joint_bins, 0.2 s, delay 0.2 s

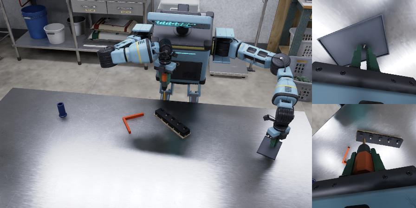R joints 125 26 -75 128 106 -100 -56, 335 -72 251, 0 0 -100, 35 94 0, 33. L joints 120 66 -116 75 97 -66 39, 511 543 18, 0 0 -100, -53 85 0, 13. Torso joints 383. Base. Camera 1673 74 1133, -78 -11 -61, -14 99 0

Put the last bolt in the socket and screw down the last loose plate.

128 128 128 128 128 128 128 1 127 127 128 127 128 129 128 31 128 128 128 128
